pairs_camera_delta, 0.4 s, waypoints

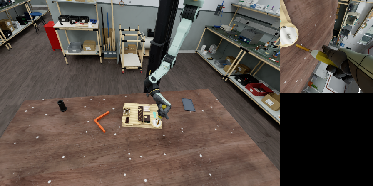R 123 168 784, -27 87 -40, 96 29 -3, 0, tips 81 114 95, 28 41 85, 7 39 70, -16 38 59. Base. Camera 1592, 9 -73 -68

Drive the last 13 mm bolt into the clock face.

position x=+1 y=+2 z=+2 rotation rx=+0.4 ry=+0.1 rz=+0.0 thumb thumb_x=-2 thumb_y=+0 thumb_z=+1 index index_x=+0 index_y=+0 index_z=-3 middle middle_x=+0 middle_y=+4 middle_z=-1 ring ring_x=+0 ring_y=+4 ring_z=+0 | base forward=+0 left=+0 turn_left=+0.0
